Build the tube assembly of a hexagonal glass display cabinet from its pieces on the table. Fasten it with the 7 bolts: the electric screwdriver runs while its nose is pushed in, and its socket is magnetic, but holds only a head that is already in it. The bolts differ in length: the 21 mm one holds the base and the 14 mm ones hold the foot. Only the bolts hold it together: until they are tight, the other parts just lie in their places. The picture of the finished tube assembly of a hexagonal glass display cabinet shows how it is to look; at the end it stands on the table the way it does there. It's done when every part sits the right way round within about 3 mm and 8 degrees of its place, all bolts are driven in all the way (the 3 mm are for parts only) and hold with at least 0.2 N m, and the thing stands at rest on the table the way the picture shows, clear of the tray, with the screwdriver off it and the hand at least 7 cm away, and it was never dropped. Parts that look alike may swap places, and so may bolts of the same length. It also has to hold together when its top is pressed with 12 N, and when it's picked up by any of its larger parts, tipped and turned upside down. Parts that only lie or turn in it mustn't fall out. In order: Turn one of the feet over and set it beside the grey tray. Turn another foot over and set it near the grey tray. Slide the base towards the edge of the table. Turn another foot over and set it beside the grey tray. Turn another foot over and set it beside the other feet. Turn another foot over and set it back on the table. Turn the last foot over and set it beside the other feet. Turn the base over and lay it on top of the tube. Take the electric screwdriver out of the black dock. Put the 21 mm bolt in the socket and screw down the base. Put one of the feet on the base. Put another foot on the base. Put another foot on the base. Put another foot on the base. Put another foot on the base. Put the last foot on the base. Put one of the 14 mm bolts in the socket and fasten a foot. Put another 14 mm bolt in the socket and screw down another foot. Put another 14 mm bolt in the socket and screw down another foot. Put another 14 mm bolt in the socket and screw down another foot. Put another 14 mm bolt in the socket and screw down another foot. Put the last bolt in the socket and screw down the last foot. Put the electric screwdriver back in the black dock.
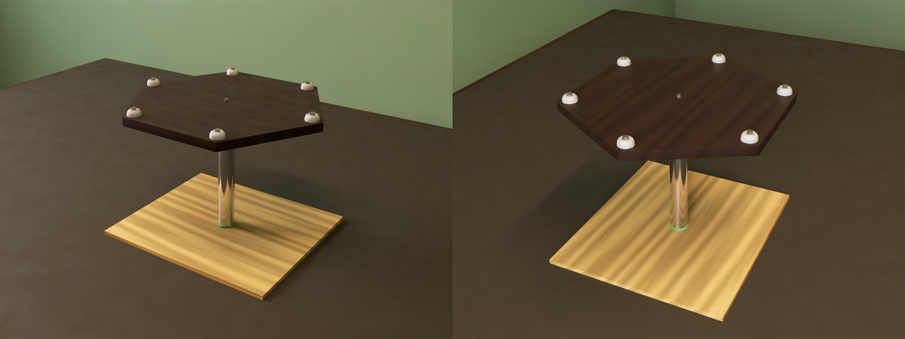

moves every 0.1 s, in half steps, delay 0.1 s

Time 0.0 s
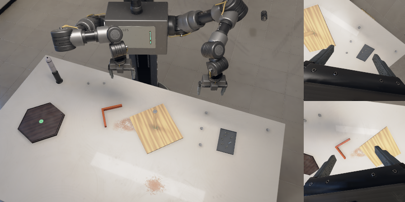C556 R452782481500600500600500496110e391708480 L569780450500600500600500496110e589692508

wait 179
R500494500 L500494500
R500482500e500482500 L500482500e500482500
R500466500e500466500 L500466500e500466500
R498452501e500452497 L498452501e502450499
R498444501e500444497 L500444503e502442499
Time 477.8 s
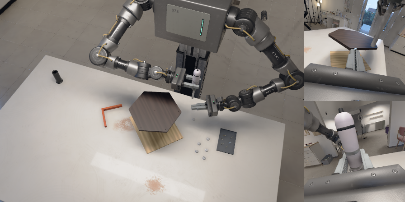C556 R552754447595500468468500405034e426748488 L545796439401511496496500600002e669758457

L499498534
L502496537
L501494533
L500498526
L498500517
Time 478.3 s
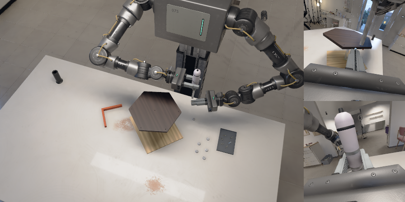C556 R552754447595500469469500405034e426748488 L545795446401511496496500600002e670758460

L499500508
hold
hold
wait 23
L501498502
L503494500
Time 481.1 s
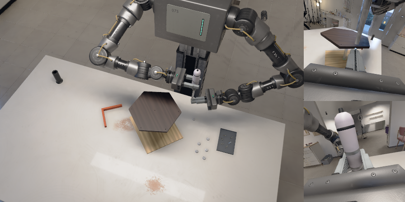C556 R552754447595500468468500405034e426748488 L545795449401511496496500600002e671759461

L502488499
L500486500
L500488500
L500490500
L500492500
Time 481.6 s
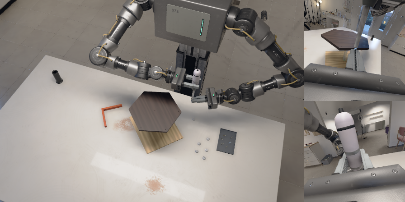C556 R552754447595500468468500405034e426748488 L545792448401511496496500600002e671757460

L500494500
L500494500
L500492500
L500492503
L500492503
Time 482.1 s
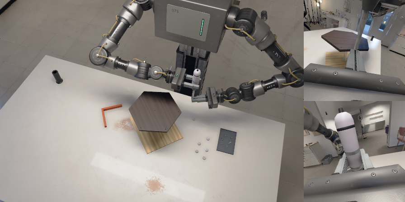C556 R552754447595500468468500405034e426748488 L545791448401511496496500600002e672756460

L498492501
L500490500
L500490500
L500490500
hold
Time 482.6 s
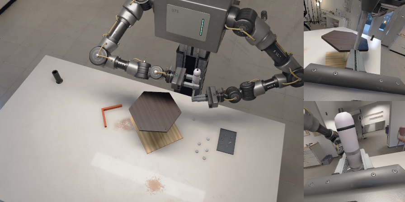C556 R552753447595500468468500405034e426748488 L546790448401512496496500600002e672756460

L498492501
L497494500499500506500
L497494500499500508500
L497494500500500510500
L498496501500500510490
